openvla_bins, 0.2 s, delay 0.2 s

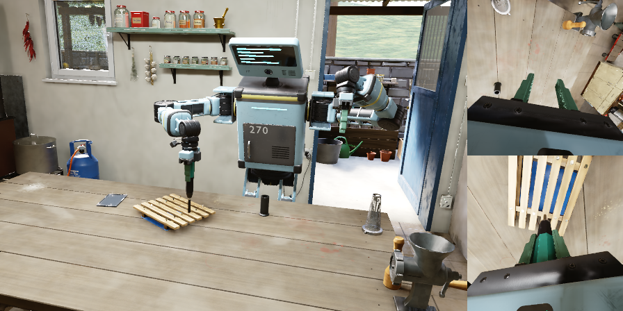R -185 92 1528, -3 97 26, 30 -24 92, 29. L 415 -104 1380, -13 98 -16, -21 -18 -96, 44. Base. Camera 691, 3 -96 -26

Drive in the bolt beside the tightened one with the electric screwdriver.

128 128 128 128 128 128 1 128 128 128 128 128 128 101 128 128 128
